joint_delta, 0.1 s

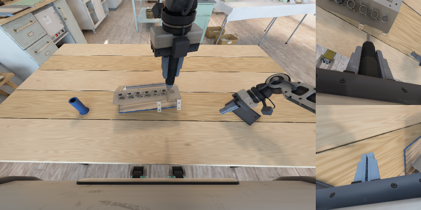R joints 35 69 -51 88 -67 74 -1, 385 -317 47, -8 62 -78, -6 78 62, 2. L joints 119 6 -104 91 -62 80 94, 387 -40 274, 0 0 -100, 26 -97 0, 28. Torso joints 388. Base. Head 0 55. Camera 112 0 490, 57 0 -82, 0 -100 0

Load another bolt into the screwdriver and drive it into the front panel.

R460509516542519464345499 L519445518516519478607472 B500500500
